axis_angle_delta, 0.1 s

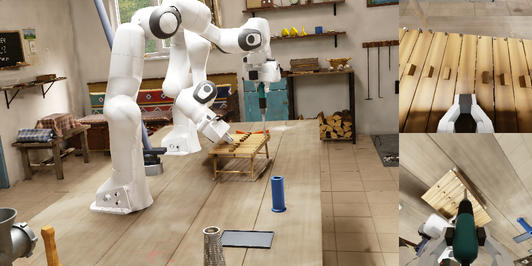R 490 92 324, 0 0 -100, 71 -70 0, 31. L 354 18 131, 73 -1 -69, -1 -100 1, 0. Camera 720 -1784 579, -26 94 -22, 97 24 -9

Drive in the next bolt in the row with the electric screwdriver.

right position: -0.1 0.0 -0.3; rotation: -0.48 0.86 0.16 0.1; gripper: 0.0
left position: 0.0 0.1 -0.5; rotation: 0.36 0.93 0.08 0.4; gripper: 0.0
